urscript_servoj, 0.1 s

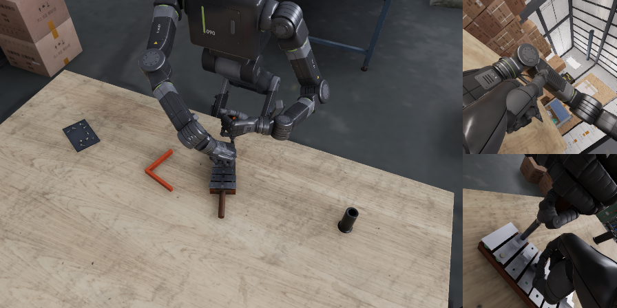R joints 74 -12 -88 42 110 -71 -81, 434 175 47, 0 0 -100, -59 81 0, 0, tips 18 40 105, 20 51 107, 7 44 64, -10 42 57, -22 41 52. L joints -6 28 1 115 118 -56 9, 344 118 209, -25 -96 8, -96 24 -12, 0, tips 66 -94 79, 22 -36 69, 5 -31 63, -11 -30 63, -30 -50 74. Torso joints 282. Base. Camera 1167 517 1083, -58 -25 -77, -40 91 1
servoj([1.2883, -0.2129, -1.5332, 0.7307, 1.9203, -1.2388, -1.4082]) # right
rq_move(255) # right
set_thumb([0.018, 0.040, 0.105]) # right
set_index([0.020, 0.051, 0.107]) # right
set_middle([0.007, 0.044, 0.064]) # right
set_ring([-0.010, 0.042, 0.057]) # right
set_little([-0.022, 0.041, 0.052]) # right
servoj([-0.1019, 0.4845, 0.0163, 2.0128, 2.0564, -0.9733, 0.1657]) # left
rq_move(255) # left
set_thumb([0.066, -0.094, 0.079]) # left
set_index([0.022, -0.036, 0.069]) # left
set_middle([0.005, -0.031, 0.063]) # left
set_ring([-0.011, -0.030, 0.063]) # left
set_little([-0.030, -0.050, 0.074]) # left
set_torso([0.282])
set_base([0.000, 0.000, 0.0000])

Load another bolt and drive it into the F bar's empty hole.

servoj([1.2853, -0.2130, -1.5354, 0.7300, 1.9181, -1.2370, -1.4104]) # right
set_thumb([0.017, 0.042, 0.104]) # right
set_index([0.020, 0.048, 0.106]) # right
set_ring([-0.010, 0.042, 0.058]) # right
set_little([-0.021, 0.041, 0.053]) # right
servoj([-0.1019, 0.4898, 0.0215, 2.0276, 2.0602, -0.9637, 0.1914]) # left
set_thumb([0.063, -0.096, 0.079]) # left
set_index([0.022, -0.036, 0.066]) # left
set_middle([0.005, -0.033, 0.059]) # left
set_ring([-0.011, -0.032, 0.059]) # left
set_base([0.000, 0.000, 0.0001])
